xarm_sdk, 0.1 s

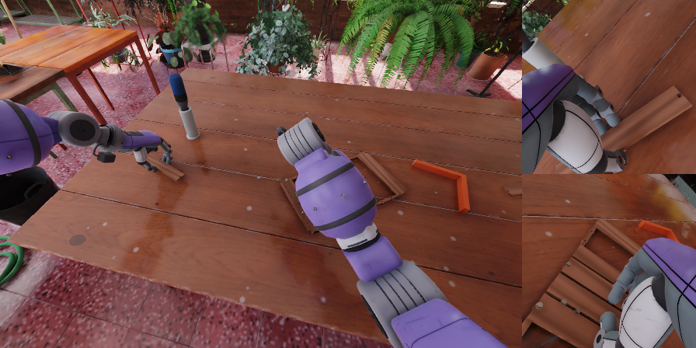R 556 -77 39, 3 -5 -100, 59 -81 6, 4, tips 17 33 106, 18 61 108, 7 44 74, -10 41 66. L 516 402 32, 3 -1 -100, -92 39 -3, 27, tips 16 -28 124, 24 -69 125, 6 -69 125, -10 -42 57. Base. Head 13 50. Camera 180 17 480, 63 14 -77, 22 -97 0
right.set_servo_cartesian([555.8, -77.3, 39.4, 176.5, 0.3, 36.2])
right.set_gripper_position(36)
right.move_thumb(17.3, 33.3, 106.1)
right.move_index(17.9, 61.2, 107.9)
right.move_middle(6.6, 43.5, 73.9)
right.move_ring(-9.8, 40.6, 65.8)
left.set_servo_cartesian([516.4, 401.9, 32.0, -178.3, 0.3, -112.6])
left.set_gripper_position(236)
left.move_thumb(15.7, -27.5, 123.9)
left.move_index(24.0, -69.4, 125.4)
left.move_middle(5.8, -68.8, 125.2)
left.move_ring(-10.3, -42.3, 57.1)
base.move(0.0, 0.0, 0.0)
head.move(12.9, 50.1)

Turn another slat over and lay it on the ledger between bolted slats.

right.set_gripper_position(38)
right.move_thumb(17.4, 33.4, 106.2)
right.move_index(17.5, 61.3, 107.8)
right.move_middle(6.6, 43.2, 73.6)
right.move_ring(-9.7, 40.6, 65.9)
left.set_servo_cartesian([516.4, 401.9, 48.0, -178.3, 0.3, -112.6])
left.set_gripper_position(156)
left.move_thumb(16.4, -33.5, 122.8)
left.move_index(23.7, -66.8, 125.0)
left.move_middle(5.6, -65.4, 124.3)
left.move_ring(-10.3, -42.3, 57.0)
base.move(0.0, -0.1, 0.0)
head.move(12.8, 50.1)
